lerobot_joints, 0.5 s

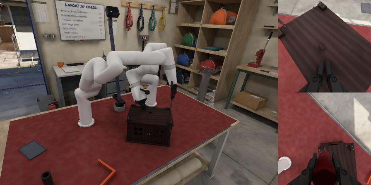R joints 11 35 65 71 -40 75 27, 465 184 357, 23 22 -95, 70 -72 0, 36. L joints 47 -15 13 142 -43 47 99, 348 21 208, 58 10 -81, 17 -98 0, 7. Camera 1110 -556 762, -74 52 -42, 55 83 5
{"right_j1.pos": 11.5, "right_j2.pos": 35.3, "right_j3.pos": 64.6, "right_j4.pos": 71.1, "right_j5.pos": -39.6, "right_j6.pos": 75.4, "right_j7.pos": 26.9, "right_grip.pos": 41, "left_j1.pos": 47.0, "left_j2.pos": -14.8, "left_j3.pos": 13.1, "left_j4.pos": 142.5, "left_j5.pos": -43.1, "left_j6.pos": 47.5, "left_j7.pos": 98.6, "left_grip.pos": 8}

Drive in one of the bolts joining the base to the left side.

{"right_j1.pos": 11.3, "right_j2.pos": 35.3, "right_j3.pos": 64.6, "right_j4.pos": 71.8, "right_j5.pos": -39.6, "right_j6.pos": 74.8, "right_j7.pos": 27.1, "right_grip.pos": 30, "left_j1.pos": 47.0, "left_j2.pos": -14.9, "left_j3.pos": 13.1, "left_j4.pos": 142.5, "left_j5.pos": -43.1, "left_j6.pos": 47.5, "left_j7.pos": 98.7, "left_grip.pos": 10}
